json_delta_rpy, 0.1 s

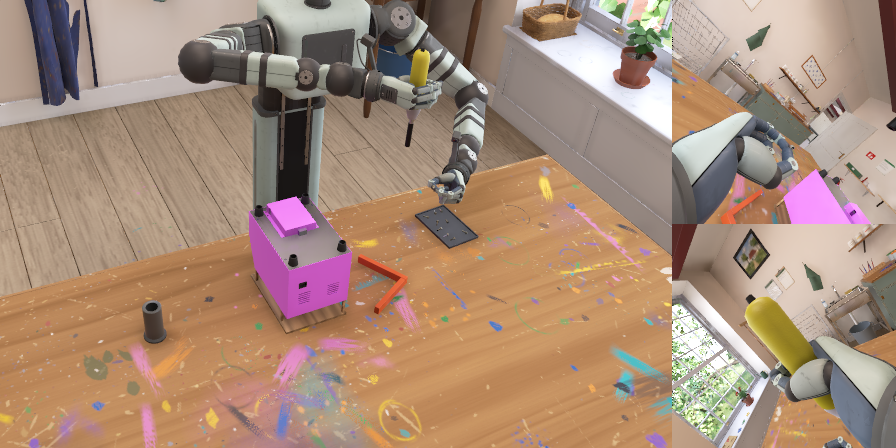R 564 42 483, 9 100 1, 100 -9 1, 0, tips 13 37 102, 18 40 104, 6 39 103, -10 37 100. L 585 59 229, 9 -99 14, -100 -9 -1, 0, tips 15 -35 90, 16 -45 91, 6 -37 53, -9 -36 47. Base. Camera 1697 -772 1218, -69 37 -63, 42 90 7

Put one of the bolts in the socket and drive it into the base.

{"left": {"position": {"x": 2.6, "y": -3.7, "z": 1.7}, "rotation": {"roll": -0.9, "pitch": 0.2, "yaw": 1.4}}}
